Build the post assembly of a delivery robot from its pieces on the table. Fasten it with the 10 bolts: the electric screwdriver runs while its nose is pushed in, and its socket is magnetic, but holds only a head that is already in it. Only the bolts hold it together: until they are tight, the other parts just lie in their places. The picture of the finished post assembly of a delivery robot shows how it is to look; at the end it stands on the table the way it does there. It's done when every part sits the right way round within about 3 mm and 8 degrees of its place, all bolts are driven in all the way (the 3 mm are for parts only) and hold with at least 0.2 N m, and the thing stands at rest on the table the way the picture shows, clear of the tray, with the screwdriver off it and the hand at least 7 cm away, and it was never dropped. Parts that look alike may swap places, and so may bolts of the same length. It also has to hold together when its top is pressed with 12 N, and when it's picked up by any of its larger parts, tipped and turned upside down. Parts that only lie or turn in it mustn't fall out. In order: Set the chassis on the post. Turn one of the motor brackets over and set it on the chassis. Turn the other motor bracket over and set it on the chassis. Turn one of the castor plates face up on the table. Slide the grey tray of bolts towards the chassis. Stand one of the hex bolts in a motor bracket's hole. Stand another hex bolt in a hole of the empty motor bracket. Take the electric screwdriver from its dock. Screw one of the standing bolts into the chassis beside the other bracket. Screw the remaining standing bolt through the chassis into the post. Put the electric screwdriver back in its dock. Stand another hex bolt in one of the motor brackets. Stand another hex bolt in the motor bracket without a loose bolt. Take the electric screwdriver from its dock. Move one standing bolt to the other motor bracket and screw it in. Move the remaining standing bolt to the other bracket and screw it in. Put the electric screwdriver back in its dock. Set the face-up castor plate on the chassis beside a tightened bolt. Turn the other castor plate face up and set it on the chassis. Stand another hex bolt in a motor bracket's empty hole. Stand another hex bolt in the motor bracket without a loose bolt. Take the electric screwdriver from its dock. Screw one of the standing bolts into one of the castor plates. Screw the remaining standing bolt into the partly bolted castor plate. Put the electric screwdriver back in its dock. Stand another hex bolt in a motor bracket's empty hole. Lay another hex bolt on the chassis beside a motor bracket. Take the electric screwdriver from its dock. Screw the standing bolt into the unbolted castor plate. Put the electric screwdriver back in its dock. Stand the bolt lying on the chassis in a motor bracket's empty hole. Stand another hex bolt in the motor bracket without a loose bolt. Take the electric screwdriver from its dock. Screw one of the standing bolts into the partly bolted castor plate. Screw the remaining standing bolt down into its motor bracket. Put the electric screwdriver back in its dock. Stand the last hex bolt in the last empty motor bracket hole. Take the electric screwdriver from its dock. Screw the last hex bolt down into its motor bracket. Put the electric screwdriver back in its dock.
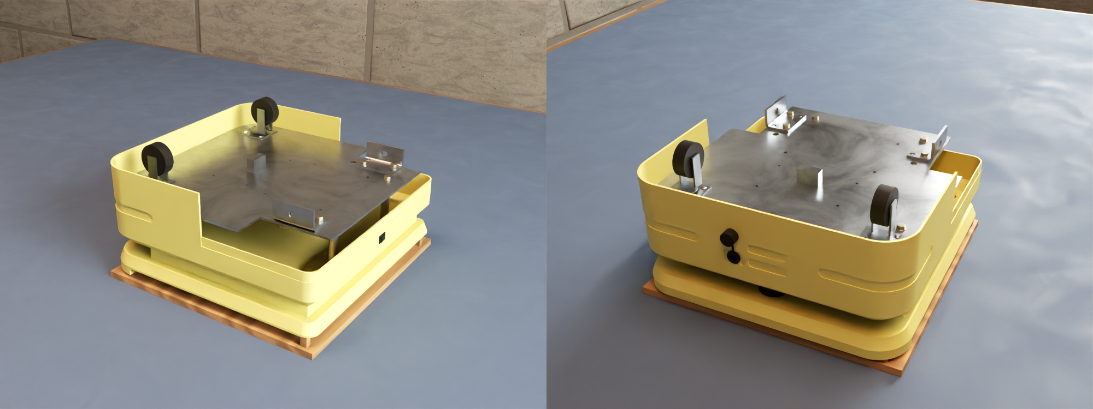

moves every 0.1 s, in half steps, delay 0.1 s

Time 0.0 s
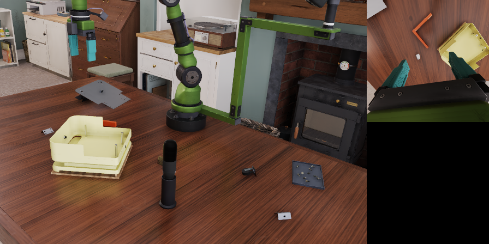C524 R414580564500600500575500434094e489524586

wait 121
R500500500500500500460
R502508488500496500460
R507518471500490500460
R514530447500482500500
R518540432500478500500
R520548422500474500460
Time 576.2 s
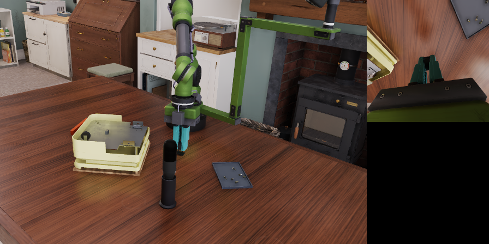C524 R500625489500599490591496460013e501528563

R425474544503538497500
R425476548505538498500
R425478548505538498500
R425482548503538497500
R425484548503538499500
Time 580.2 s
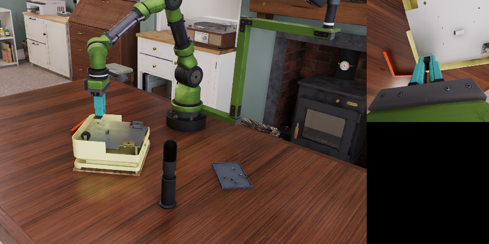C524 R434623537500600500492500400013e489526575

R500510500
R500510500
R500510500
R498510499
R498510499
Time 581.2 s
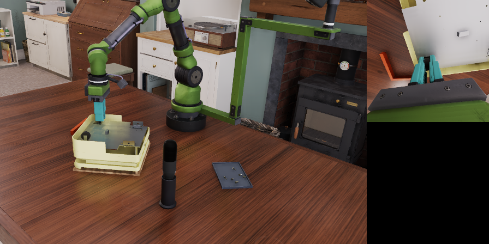C524 R433628537500600500492500400013e487527573

R501508498
R500500500
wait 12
R500500500500500500514
R500500500500500500508
hold
hold
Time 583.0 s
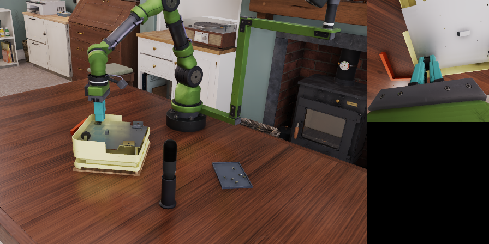C524 R433628537500600500492500400015e487527573

hold
hold
hold
R500486500
R500468500500500500509
R500452500
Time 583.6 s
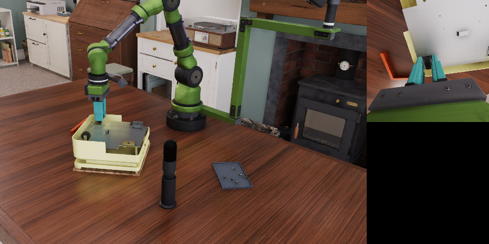C524 R433626537500600500492500400021e488527574

R500448500
R500452500
R500466500
R500480500
hold
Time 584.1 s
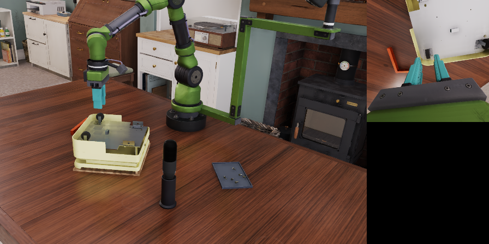C524 R433614537500600500492500400030e492525577

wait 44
R500500500500500500481
R511502489500502500500
R528504472500506500500
R547506456500508500500
R562510445500510500500
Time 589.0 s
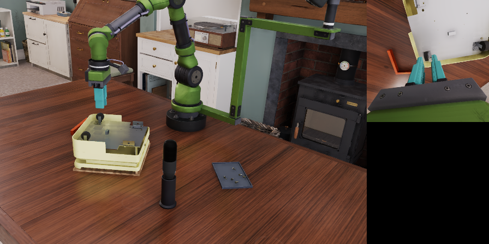C524 R436615534500600500490500400013e493525577

R573512438500512500500
R578512436500514500500
R581512439500514500500
R584512445500514500500
R587512448500514500500
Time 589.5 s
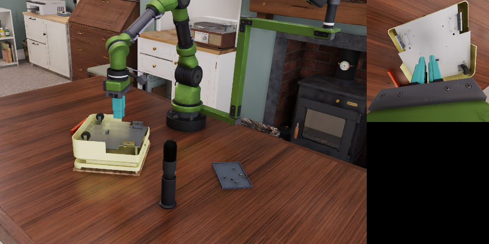C524 R455618519499600501479500402011e497525574

R590514451498514499500
R592514456498514499500
R594514463500514500500
R595514466500514500500
R597516471500514500500
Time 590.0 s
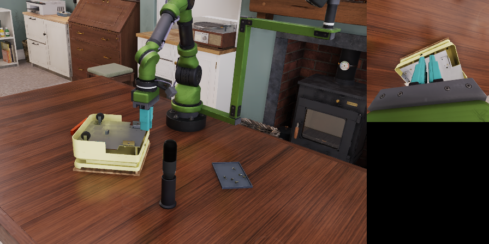C524 R479621506499600500467500406011e502525570

R599516476499512497500
R599516483499512497500
R599516487500514500500
R600516492500514500500
R600516496498514499500
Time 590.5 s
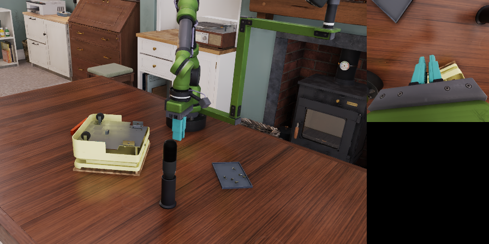C524 R505625500499600500456500410011e507526565

R601518500498514499500
R599518504500514500500
R598518508501514498500
R592518512501512498500
R580518514500512500500
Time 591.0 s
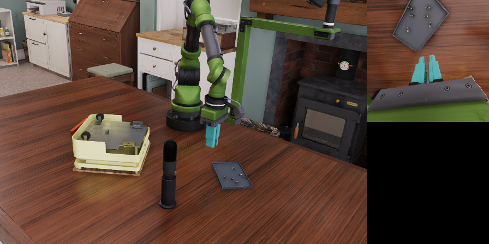C524 R532630500499600500445500417011e514528561

R562516511500510500500
R544512508
R526508504498502499500
R510504502498502499500
hold
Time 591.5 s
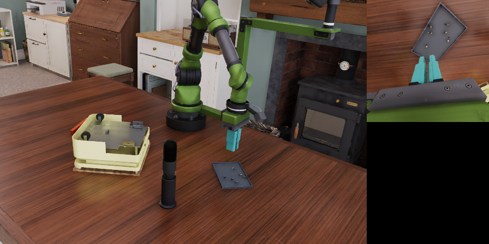C524 R547634503499600500439500421011e520529559

hold
R500498500
Re509500504
hold
hold
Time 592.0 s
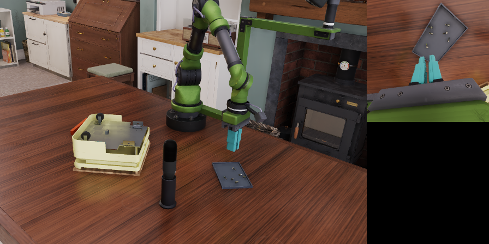C524 R547634503499600500439500421011e521529559

hold
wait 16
R500512500
R500530500
R499548502
R499560502501502498500
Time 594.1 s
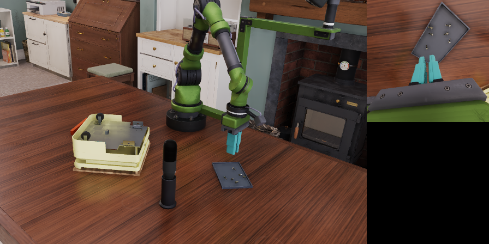C524 R547638503499600500439500421011e522530558

R501558503
R500544500
R500526500
R500512500
hold
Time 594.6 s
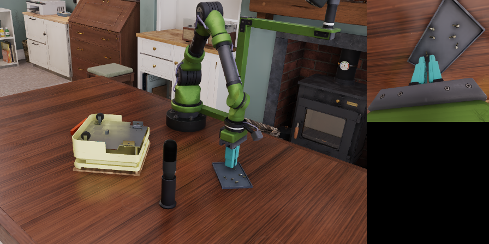C524 R547649503500600500438500422011e524535551

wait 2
R500500500
R500504500
R500508500
R500508500
R500506500
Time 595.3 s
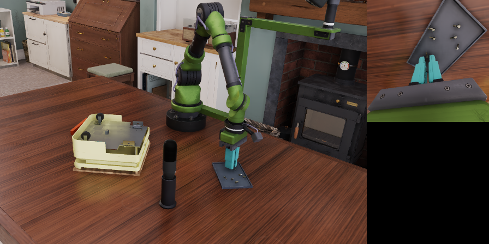C524 R547651503500600500438500422011e524535550

R500506500
R500506500
R500506500
R500504500
R500500500
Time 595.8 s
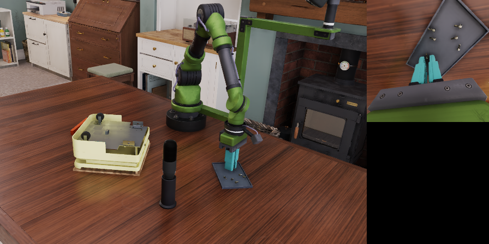C524 R547652503500600500438500422011e524536549

hold
hold
hold
hold
R500500500500500500489
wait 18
R500498500
R498480499502502501500
R494458500504506500500
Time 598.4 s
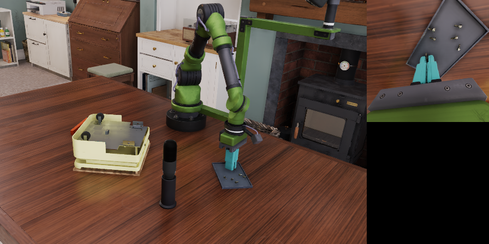C524 R547651503500600500438500422006e524536549

R477440500513516501500
R459430501520524499500
R442432501523528500500
R430438499525528503500
R422446497526528504500
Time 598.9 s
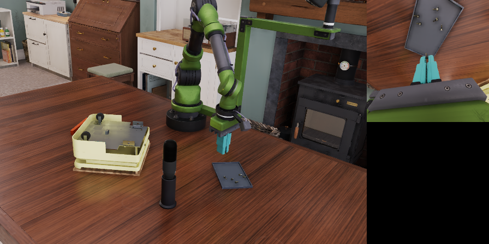C524 R537635503502599514425511435006e519531554

R417452498526528506500
R415460499525528508500
R413464498525528508500
R410470499526528510500
R410474499526526510500
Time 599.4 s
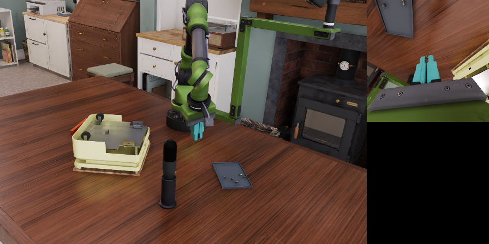C524 R514623503503593536410518460006e513533552

R408478501525526512500
R406482500525526512500
R406486500525524514500
R406490500525524514500
R407496502526522516500
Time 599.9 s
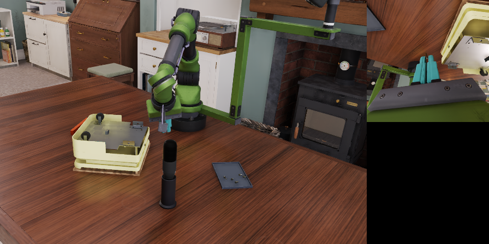C524 R489618503504583556402514487006e506540542

R407502502526522516500
R418512502524520516500
R433522502520518514500
R459530501513510511500
R485532501
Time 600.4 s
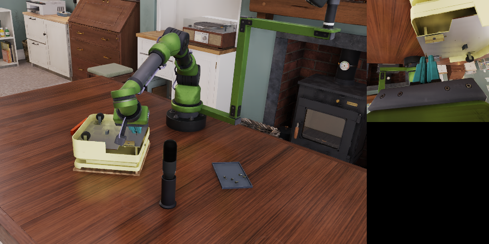C524 R468621504506570571400501507006e497555530

R498522499502500501500
R500510500
hold
hold
Re517502494
hold
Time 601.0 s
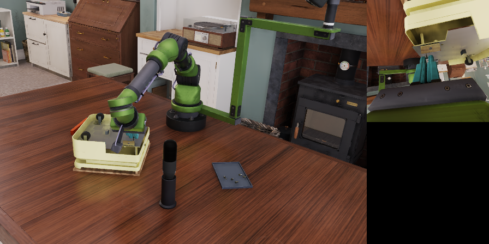C524 R467625504505569572400500507006e496558528

hold
R500500500
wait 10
R502502501
R502506501
R502508501
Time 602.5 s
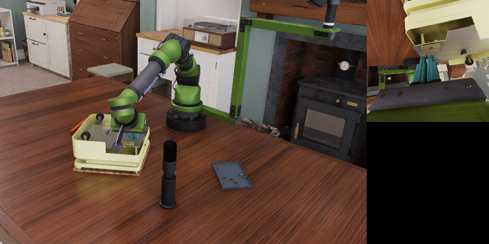C524 R467625504506569572400500508006e498559527

R500508500
R501508498
R501510498
R501508498
R501506498
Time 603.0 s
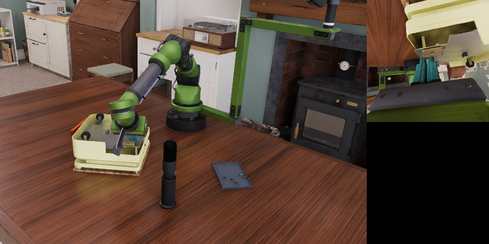C524 R468627504506569572400500507006e498560527

R499506497
hold
R500504500
R500500500
hold
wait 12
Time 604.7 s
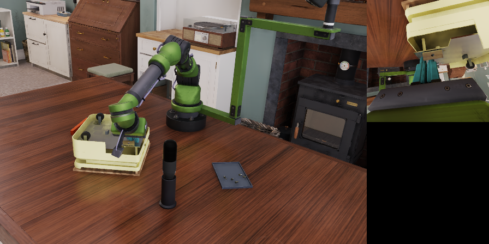C524 R468628503506569572400500508006e498560526

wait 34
R500500500500500500514
R500500500500500500504
R499488497
R499466491
R502456488500496496500
R508460490499490487500
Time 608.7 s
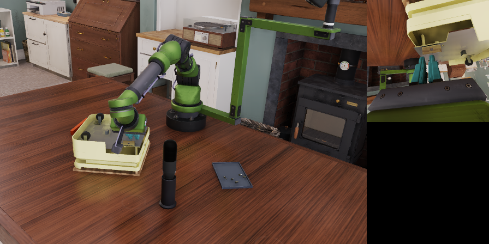C524 R468623502505569572400500507010e498560527

R515464495496484477500
R522466498496480473500
R529466498496478471500
R532470500494478470500
R536472501494478470500
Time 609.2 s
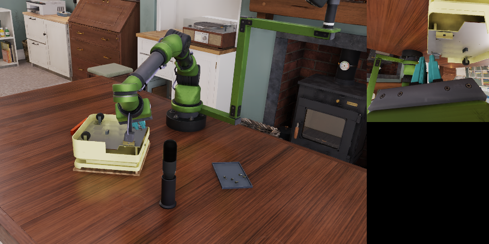C524 R473614501509570571403522490010e498556529

R540476503494478470500
R542478501494478470500
R543480500494478472500
R543484500494478472500
R545488500492476471500
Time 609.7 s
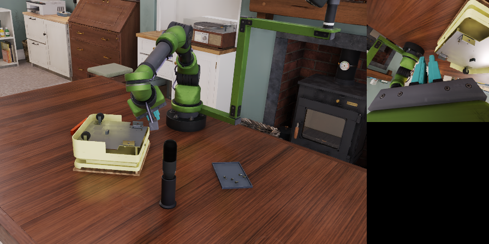C524 R484608501514571569416546469010e500550533

R545492500492476471500
R546492498492478471500
R546494498492478471500
R546496498492478471500
R546500497492478471500
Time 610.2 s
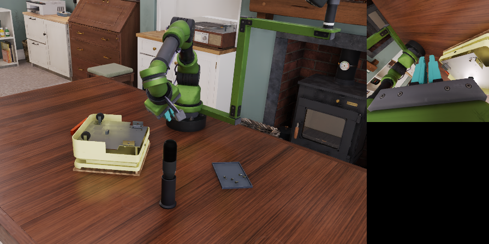C524 R496606501518572567440562449010e502546536

R547504495491478473500
R547506495489478472500
R545506494489478472500
R546508492489478472500
R545512489489476472500
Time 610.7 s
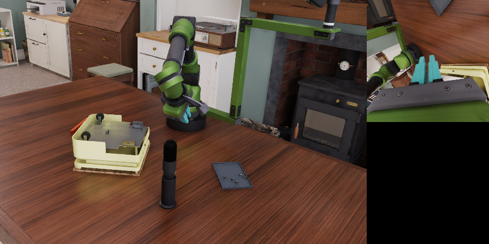C524 R508607499523573564469568434010e504545537

R543514489489476472500
R543516489489478472500
R541518488489478474500
R539520487489476474500
R538522485487476473500
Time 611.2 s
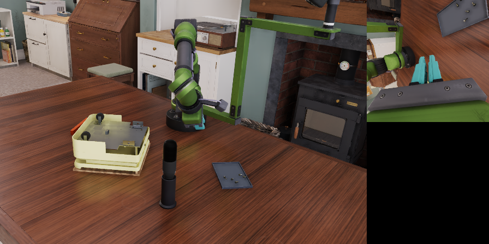C524 R520611496527573563502565424010e505547535

R534524483487478473500
R533526481487478473500
R531526480487478473500
R531528480487478473500
R529530479486478475500
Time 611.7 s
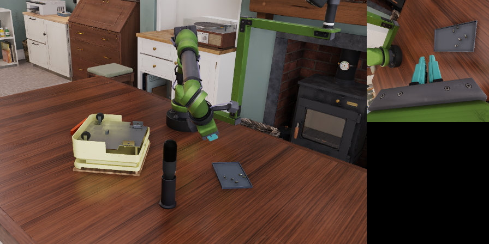C524 R529618491532573560533551421010e505552531

R526530478486478475500
R524532477485476473500
R520534476484476475500
R521532474484478475500
R519532473484478475500
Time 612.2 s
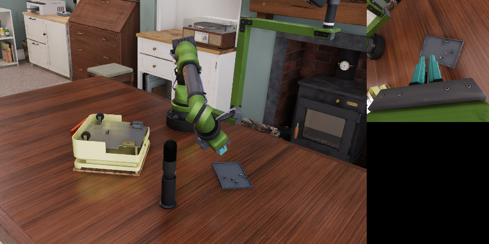C524 R535627485537573558560529425010e505560526

R515534473484478475500
R512532475485478477500
R509530476486480480500
R507524481489484483500
R503518486492490488500
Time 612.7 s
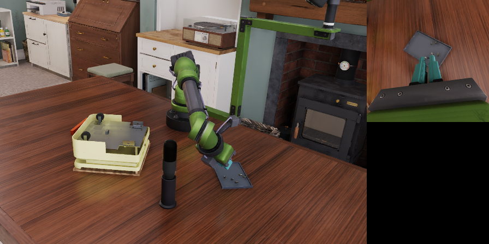C524 R539635478541572556577506437010e504571521

R502510490494494493500
hold
hold
hold
hold
Re513494501
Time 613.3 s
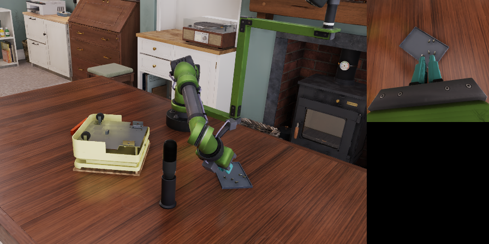C524 R539637477542572555580500440010e504574519

hold
hold
hold
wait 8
R504504506
R511510515
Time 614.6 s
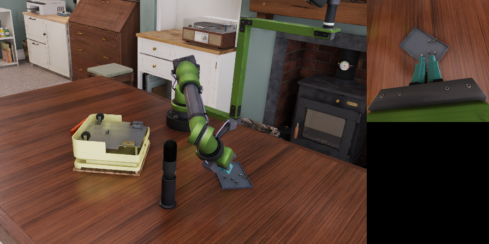C524 R539637477542572555580500439010e506573519

R520516527500498500500
R526520534
R527526534501498498500
R523532530
R515532521500498500500
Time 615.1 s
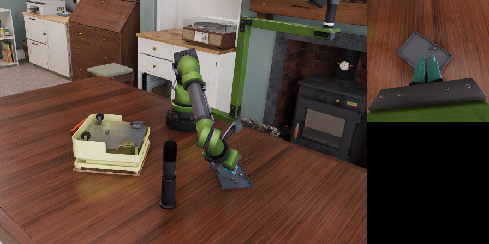C524 R545642484541572556581500441010e506568521

R510526513
R504518506
R501508503
hold
R500500500
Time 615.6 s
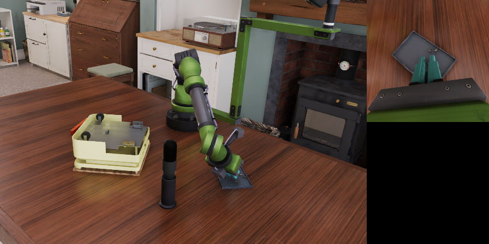C524 R547647487541572556581500441010e507569521

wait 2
R500504500
R500508500
R500508500
R500506500
R500506500
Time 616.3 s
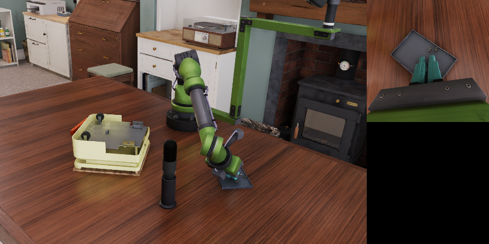C524 R547648487541572556581500441010e507569521

R500506500
R500506500
R500506500
R500506500
R500500500
hold
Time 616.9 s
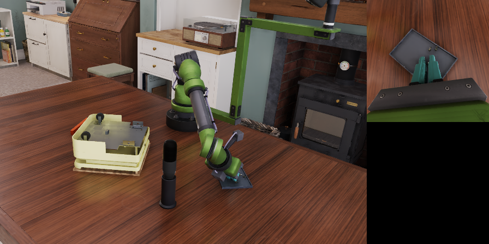C524 R547650487541572556581500441010e507570520

hold
hold
hold
hold
R500500500500500500490
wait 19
R500496500
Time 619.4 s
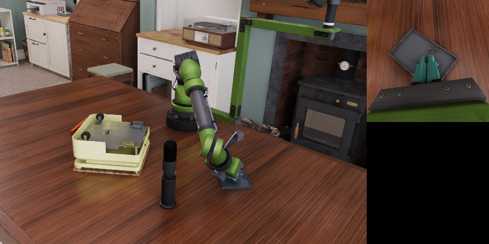C524 R547650487541572556581500441006e507570520

R498480499501502503500
R496462500502506507500
R487454499501514513500
R477454498503520520500
R465456497503524525500
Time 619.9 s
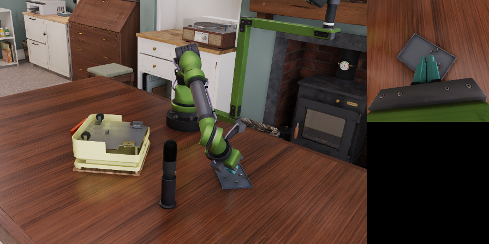C524 R545642487540574554576506436006e507565523

R460458499505526526500
R455462500505528526500
R454464503503526525500
R451466505501526524500
R448470506501528524500
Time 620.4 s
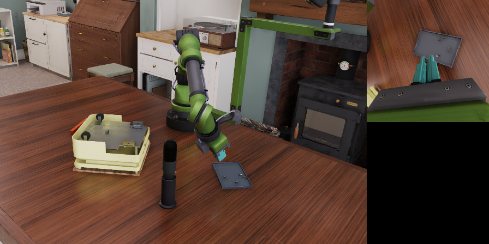C524 R534631487534581548555524420006e507554529

R448474508502528522500
R447476509502528522500
R446476511502528522500
R446478513500530522500
R445480515500530522500
